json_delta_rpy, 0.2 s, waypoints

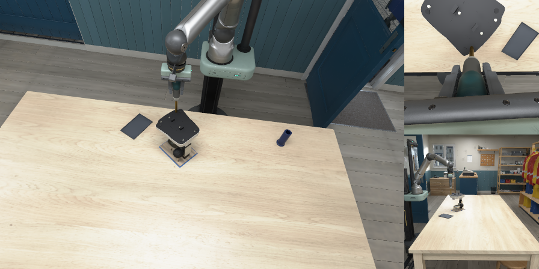R 528 -196 1101, 1 0 -100, 6 -100 0, 34. Base. Camera 1214 -108 1788, -57 4 -82, -7 99 9

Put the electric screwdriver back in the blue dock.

{"arm": {"position": {"x": 0.0, "y": 0.0, "z": 1.0}, "rotation": {"roll": 0.0, "pitch": 0.2, "yaw": 0.0}, "grip": 0.22}, "base": {"forward": 0.0, "left": -0.2, "turn_left": 0.0}}
